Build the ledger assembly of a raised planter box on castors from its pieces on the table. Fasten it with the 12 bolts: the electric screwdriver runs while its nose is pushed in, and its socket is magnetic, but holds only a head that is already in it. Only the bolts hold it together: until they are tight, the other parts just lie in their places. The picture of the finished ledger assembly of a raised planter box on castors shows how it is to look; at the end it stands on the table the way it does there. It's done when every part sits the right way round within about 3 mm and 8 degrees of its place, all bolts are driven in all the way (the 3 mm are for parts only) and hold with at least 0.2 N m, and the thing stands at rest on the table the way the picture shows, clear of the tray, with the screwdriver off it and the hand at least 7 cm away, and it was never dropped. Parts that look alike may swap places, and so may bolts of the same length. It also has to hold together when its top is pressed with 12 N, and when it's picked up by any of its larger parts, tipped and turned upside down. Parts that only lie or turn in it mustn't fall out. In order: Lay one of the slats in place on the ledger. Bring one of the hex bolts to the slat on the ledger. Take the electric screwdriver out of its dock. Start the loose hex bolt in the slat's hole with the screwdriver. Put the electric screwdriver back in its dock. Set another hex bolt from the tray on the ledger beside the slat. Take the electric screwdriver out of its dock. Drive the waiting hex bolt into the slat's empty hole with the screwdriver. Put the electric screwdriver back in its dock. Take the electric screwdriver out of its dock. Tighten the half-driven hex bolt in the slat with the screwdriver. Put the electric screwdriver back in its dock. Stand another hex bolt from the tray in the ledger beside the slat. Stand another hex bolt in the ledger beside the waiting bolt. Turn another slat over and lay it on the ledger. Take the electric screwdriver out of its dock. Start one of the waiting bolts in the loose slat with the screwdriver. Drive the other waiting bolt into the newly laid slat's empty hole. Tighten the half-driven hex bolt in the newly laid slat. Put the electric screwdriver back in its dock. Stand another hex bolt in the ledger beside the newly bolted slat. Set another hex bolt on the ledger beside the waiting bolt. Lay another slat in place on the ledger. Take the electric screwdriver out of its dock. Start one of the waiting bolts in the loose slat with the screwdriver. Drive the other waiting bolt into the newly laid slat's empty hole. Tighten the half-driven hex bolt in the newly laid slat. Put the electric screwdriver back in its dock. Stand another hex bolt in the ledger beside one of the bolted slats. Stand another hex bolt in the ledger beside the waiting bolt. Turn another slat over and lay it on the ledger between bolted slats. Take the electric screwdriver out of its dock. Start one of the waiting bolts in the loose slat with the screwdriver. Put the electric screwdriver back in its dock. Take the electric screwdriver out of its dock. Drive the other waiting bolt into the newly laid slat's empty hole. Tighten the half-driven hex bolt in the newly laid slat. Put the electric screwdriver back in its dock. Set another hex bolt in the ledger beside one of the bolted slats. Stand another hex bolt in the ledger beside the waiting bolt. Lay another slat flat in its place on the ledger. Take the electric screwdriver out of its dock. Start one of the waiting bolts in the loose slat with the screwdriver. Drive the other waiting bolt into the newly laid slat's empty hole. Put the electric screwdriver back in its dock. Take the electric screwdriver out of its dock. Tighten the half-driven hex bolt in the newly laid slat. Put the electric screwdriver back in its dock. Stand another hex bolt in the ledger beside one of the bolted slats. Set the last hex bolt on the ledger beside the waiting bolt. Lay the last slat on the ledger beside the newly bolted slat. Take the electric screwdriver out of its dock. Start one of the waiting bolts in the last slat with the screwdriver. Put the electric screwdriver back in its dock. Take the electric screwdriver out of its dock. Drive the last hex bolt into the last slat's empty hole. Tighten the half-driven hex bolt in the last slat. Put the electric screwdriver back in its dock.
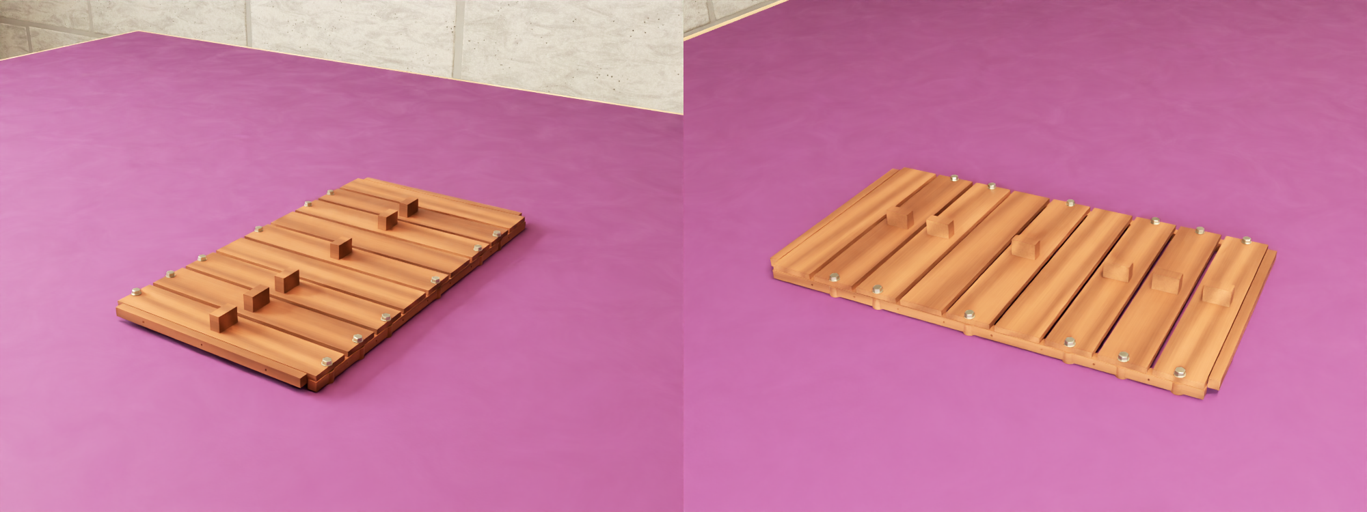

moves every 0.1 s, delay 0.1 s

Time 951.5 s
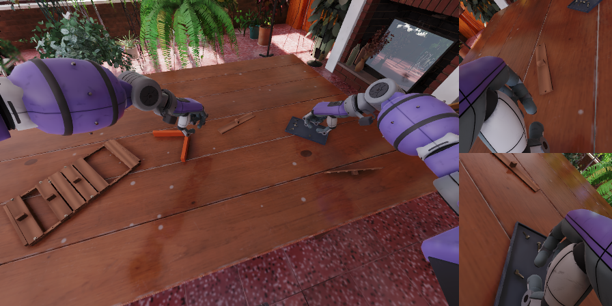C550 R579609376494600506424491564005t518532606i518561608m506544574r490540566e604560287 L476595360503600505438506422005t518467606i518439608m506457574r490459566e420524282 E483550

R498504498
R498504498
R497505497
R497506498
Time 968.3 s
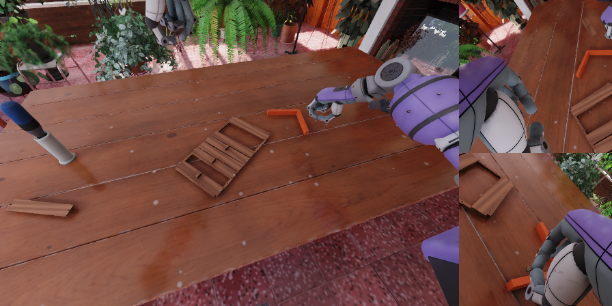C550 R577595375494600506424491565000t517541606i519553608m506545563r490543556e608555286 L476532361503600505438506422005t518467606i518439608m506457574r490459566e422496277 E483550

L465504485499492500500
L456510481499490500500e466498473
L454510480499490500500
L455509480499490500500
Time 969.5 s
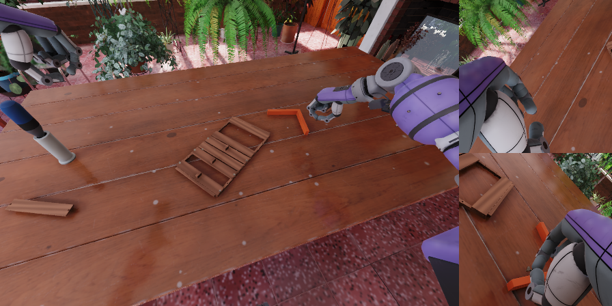C550 R577595375494600506424491565000t518541606i519553608m506545563r490543556e608555286 L422540337501600503475503403005t518467606i518439608m506457574r490459566e391499244 E483550

L455512481499491500500e487510473
L454512480499491500500
L455510480499490501500
L456512480499490501500
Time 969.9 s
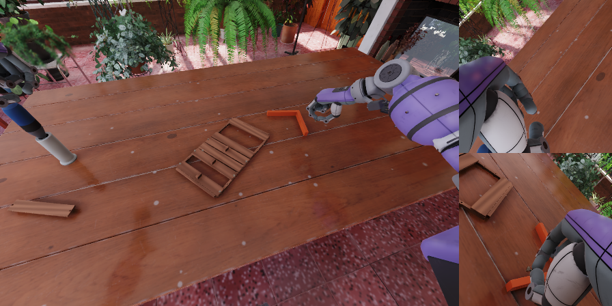C550 R577596375494600506424491565000t518541606i519553608m506545563r490543556e608555286 L402546328501600502488502401005t518467606i518439608m506457574r490459566e385505232 E483550

L455511480499490501500
L457510481499491500500
L460508482499491500500
L470506486500493501500
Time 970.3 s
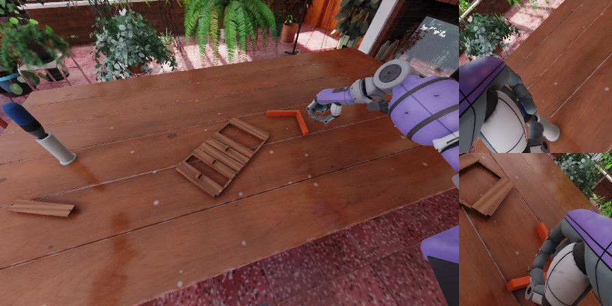C550 R577596375494600506424491565000t518541606i519553608m506545563r490543556e608556286 L383551320500600501503501400005t518467606i518439608m506457574r490459566e383510222 E483550

L480504491500496501500
L490502496500498500500
hold
hold
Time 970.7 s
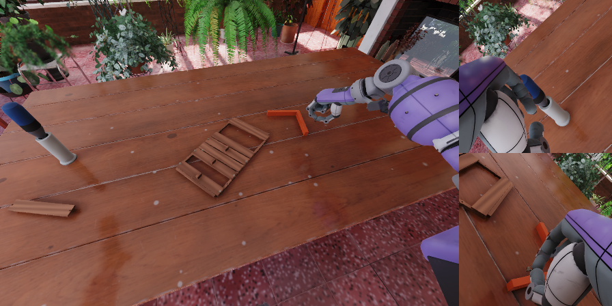C550 R577596375494600506424491565000t518541606i519553608m506545563r490543556e608556286 L376552316500600501509501400005t518467606i518439608m506457574r490459566e382513218 E483550

hold
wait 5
Re494510501
Re487519502
Re482523503
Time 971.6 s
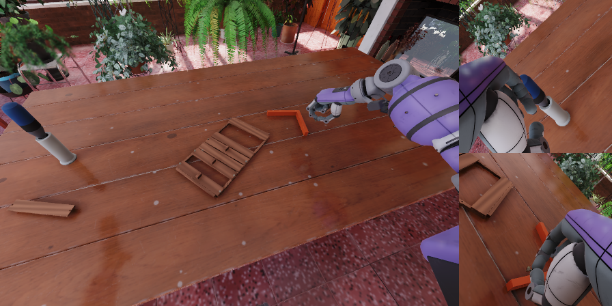C550 R577596375494600506424491565000t518541606i519553608m506545563r490543556e607557286 L376552316500600501509501400005t518467606i518439608m506457574r490459566e382513218 E483550

Re479523504
Re478521505
Re476519507
Re474517508
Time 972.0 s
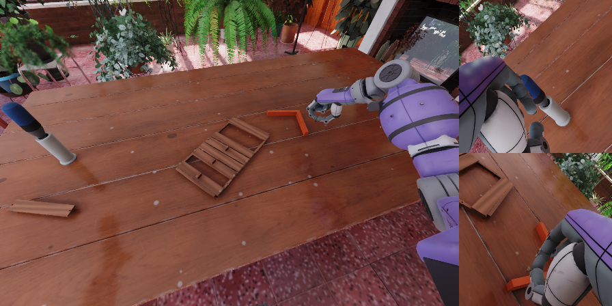C550 R577596375493600506424491565000t518541606i519553608m506545563r490543556e599567288 L376552316500600501509501400005t518467606i518439608m506457574r490459566e382513218 E483550

Re478513507
hold
hold
hold
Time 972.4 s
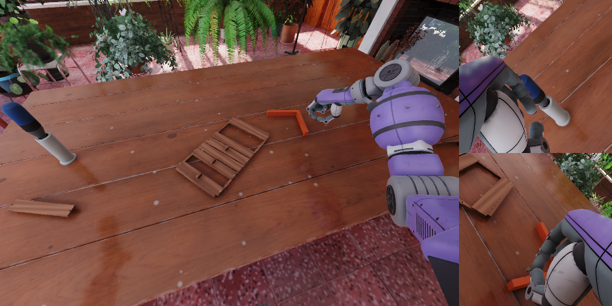C550 R577596375493600506424491565000t518541606i519553608m506545563r490543556e591572290 L376552316500600501509501400005t518467606i518439608m506457574r490459566e382513218 E483550

hold
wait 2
R499496500
R497489501500502500500
R488486504500505500500
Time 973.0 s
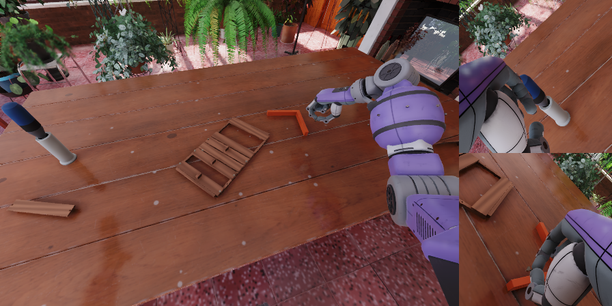C550 R577595375494600506424491565000t518541606i519553608m506545563r490543556e591572290 L376552316500600501509501400005t518467606i518439608m506457574r490459566e382513218 E483550

R474488506500511500500
R463491508500516500500
R459493508499518500500
R458494508499518500500e473511505
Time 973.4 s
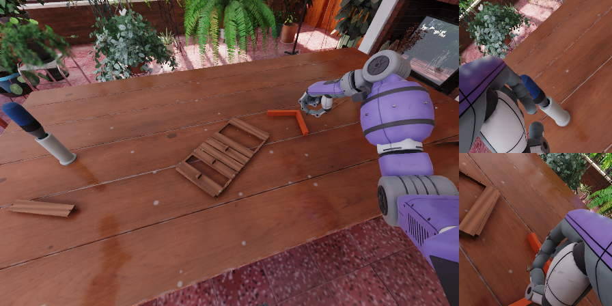C550 R569591377495600507432491573000t518541606i519553608m506545563r490543556e587574291 L376552316500600501509501400005t518467606i518439608m506457574r490459566e382513218 E483550

R458494508500518500500
R459494507500518500500
R460496504500518500500
R460497501500518500500
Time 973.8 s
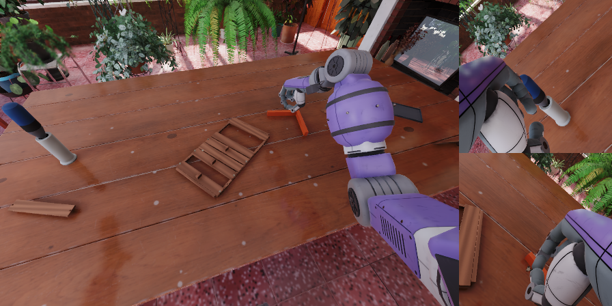C550 R549588380497600507458493590000t518541606i519553608m506545563r490543556e575578294 L376552316500600501509501400005t518467606i518439608m506457574r490459566e382513218 E483550

R460498498500518500500
R460499496500518500500
R460500493500518500500
R461501490500518500500
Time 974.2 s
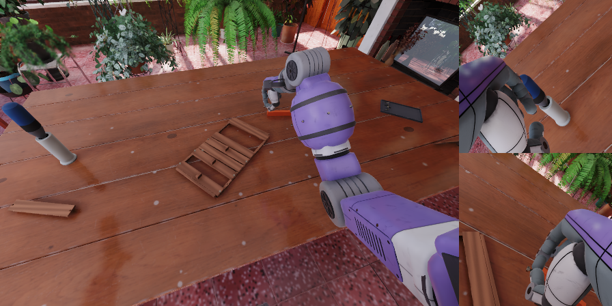C550 R532587380499600507483493598000t518541606i519553608m506545563r490543556e562581295 L376552316500600501509501400005t518467606i518439608m506457574r490459566e382513218 E483550

R462501485500518500500e472503499
R464502483500518500500e482500501
R465505482500517500500e487497504
R465511479499517500500e487497503
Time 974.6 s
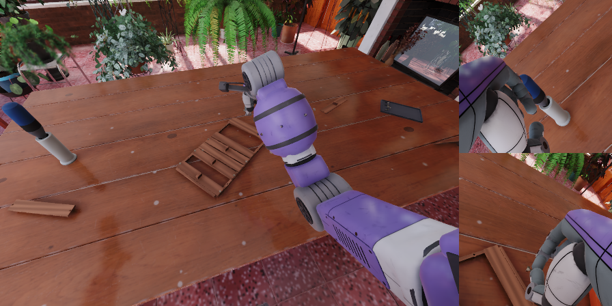C550 R518587375500600508507492599000t518541606i519553608m506545563r490543556e551582295 L376552316500600501509501400005t518467606i518439608m506457574r490459566e382513218 E483550

R468519477499517500500
R470524475499516500500e476507489
R469527474499516500500
R469527475499516500500
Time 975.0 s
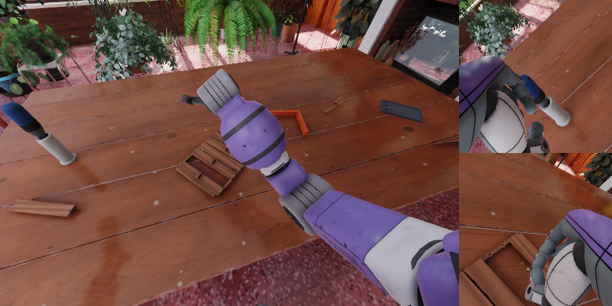C550 R502594364502600507534493594000t518541606i519553608m506545563r490543556e543583293 L376552316500600501509501400005t518467606i518439608m506457574r490459566e382513218 E483550

R469526476499515500500
R472522479500513500500e478499493
R479517484500510500500e488496500
R488511491500507500500
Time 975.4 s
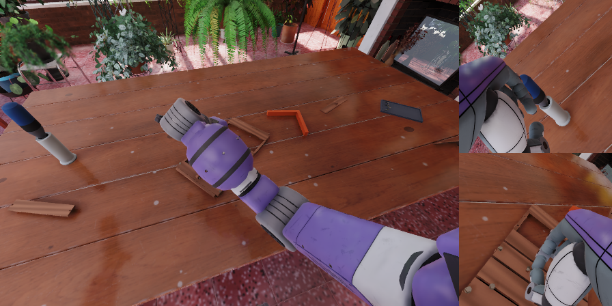C550 R489605354503600505555494584000t518541606i519553608m506545563r490543556e531584288 L376552316500600501509501400005t518467606i518439608m506457574r490459566e382513218 E483550

R495505496e497498502
R499501498
hold
hold
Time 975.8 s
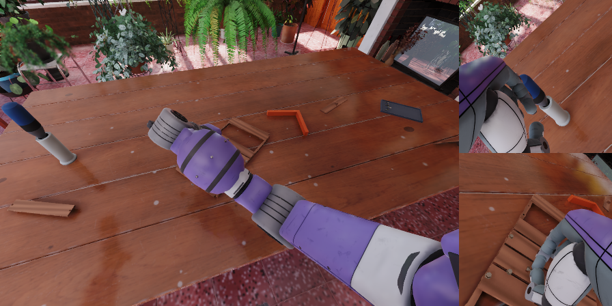C550 R486608351504600505560493580000t518541606i519553608m506545563r490543556e529583288 L376552316500600501509501400005t518467606i518439608m506457574r490459566e382513218 E483550

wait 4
R500501500
R499503500
R499505499e503498503
R499505498
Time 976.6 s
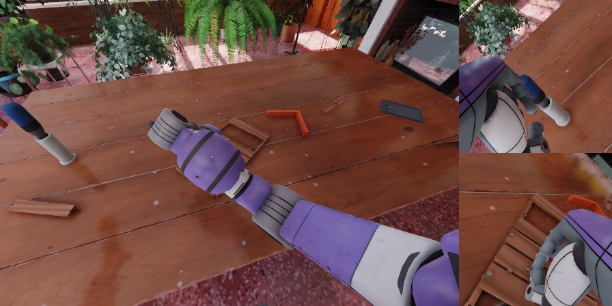C550 R486609351503600505560494580000t518541606i519553608m506545563r490543556e529583288 L376552316500600501509501400005t518467606i518439608m506457574r490459566e382513218 E483550

R500505499e504499504
R500505499
R500504499
R500504499
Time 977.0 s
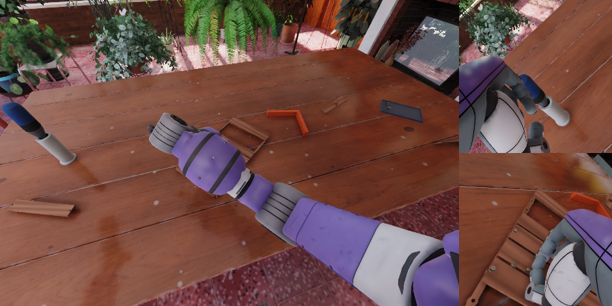C550 R485611351504600505560494580000t518541606i519553608m506545563r490543556e531583289 L376552316500600501509501400005t518467606i518439608m506457574r490459566e382513218 E483550

R500504500t500502499i500498499
Rt500501500i500499500
Rt500499500i500501500
Rt500498500i500502500
